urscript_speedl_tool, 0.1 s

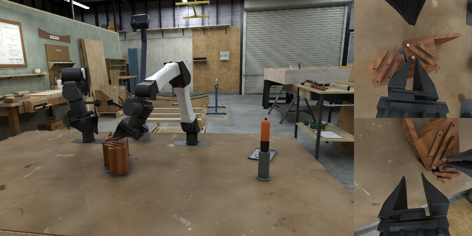R -366 269 1010, 21 97 -8, 96 -23 -17, 40. L -264 279 1001, -57 80 17, 25 -3 97, 14. Camera 419, -1 21 98, 100 3 0

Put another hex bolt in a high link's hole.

speedl(in_tool([0.000, 0.000, 0.000, 0.00, 0.00, 0.00]), a=5) # right
rq_move(118) # right
speedl(in_tool([0.016, 0.012, -0.039, 0.05, 0.02, 0.02]), a=5) # left
rq_move(208) # left
